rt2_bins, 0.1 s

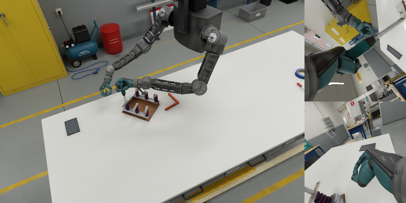R 686 -194 122, 9 83 -55, 99 -12 -2, 0, tips 18 39 106, 19 51 108, 6 43 70, -10 40 62. L 680 -39 298, 100 -4 -4, 4 100 3, 0, tips 36 -63 103, 20 -36 69, 5 -35 68, -9 -32 63. Base. Camera 1086 1089 1340, -37 -60 -71, -80 59 -8

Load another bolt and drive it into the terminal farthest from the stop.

0 128 128 128 128 128 128 254 128 128 128 128 128 128 128 128 128 128 128 128 128 127 127 128 128 128 255 128 128 128 127 128 128 128 128 128 128 128 128 128 128 128
